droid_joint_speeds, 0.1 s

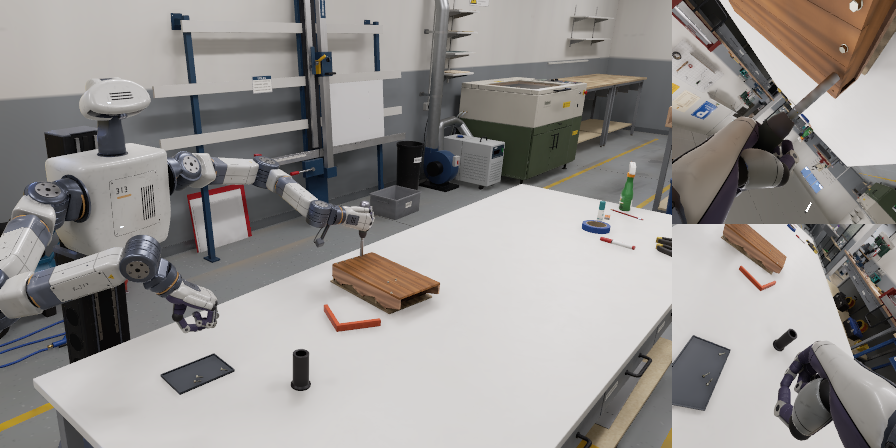R joints 63 51 -49 94 89 -76 -26, 579 -230 184, 0 0 -100, 50 87 0, 0, tips 17 41 106, 19 53 108, 7 43 70, -10 41 62, -21 39 57. L joints 33 79 -48 103 -3 -80 4, 494 663 183, -14 99 -10, -97 -12 20, 0, tips 35 -64 103, 20 -39 66, 5 -37 66, -9 -31 64, -21 -30 63. Torso joints 628. Base. Camera 1391 -1005 815, -50 80 -33, 85 53 3

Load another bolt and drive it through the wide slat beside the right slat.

[0.00, 0.00, 0.00, 0.00, 0.00, 0.00, 0.00, 1.00, 0.000, 0.000, 0.000, 0.000, 0.000, 0.000, 0.000, 0.000, 0.000, 0.000, 0.000, 0.000, 0.000, 0.000, 0.000, 0.00, 0.00, 0.00, 0.00, 0.00, 0.00, 0.00, 1.00, 0.000, 0.000, 0.000, 0.000, 0.000, 0.000, 0.000, 0.000, 0.000, 0.000, 0.000, 0.000, 0.000, 0.000, 0.000, 0.000, 0.000, 0.000, 0.00]
